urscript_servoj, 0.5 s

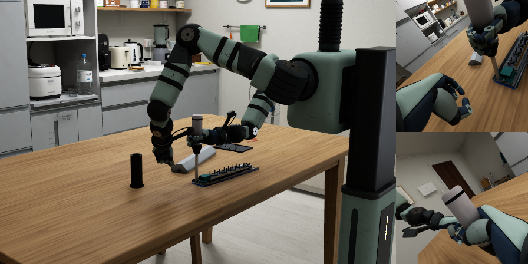R joints 85 3 36 88 -55 14 -6, 426 188 926, -33 94 -3, 94 33 2, 0, tips 13 40 100, 18 43 103, 4 30 98, -9 37 99. L joints 117 13 -30 106 -59 5 -38, 458 257 841, -13 -28 -95, -91 42 0, 2, tips 15 -28 91, 16 -50 92, 6 -36 62, -9 -34 55. Torso joints 719. Base. Camera -632 1411 1326, 63 -74 -23, -76 -65 1
servoj([1.4770, 0.0459, 0.6230, 1.5434, -0.9562, 0.2486, -0.1093]) # right
rq_move(255) # right
set_thumb([0.013, 0.040, 0.100]) # right
set_index([0.018, 0.043, 0.103]) # right
set_middle([0.004, 0.030, 0.098]) # right
set_ring([-0.009, 0.037, 0.099]) # right
servoj([2.0477, 0.2355, -0.5221, 1.8571, -1.0214, 0.0843, -0.6649]) # left
rq_move(248) # left
set_thumb([0.015, -0.028, 0.091]) # left
set_index([0.016, -0.050, 0.092]) # left
set_middle([0.006, -0.036, 0.062]) # left
set_ring([-0.009, -0.034, 0.055]) # left
set_torso([0.719])
set_base([0.000, 0.000, 0.0000])

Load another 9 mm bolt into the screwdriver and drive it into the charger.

servoj([1.5013, 0.0531, 0.6309, 1.5724, -0.9528, 0.2582, -0.1037]) # right
set_thumb([0.022, 0.064, 0.086]) # right
set_index([0.016, 0.020, 0.088]) # right
set_middle([0.004, 0.029, 0.097]) # right
set_ring([-0.009, 0.035, 0.098]) # right
servoj([2.0503, 0.2349, -0.5236, 1.8624, -1.0225, 0.0858, -0.6684]) # left
set_thumb([0.015, -0.029, 0.091]) # left
set_middle([0.005, -0.037, 0.063]) # left
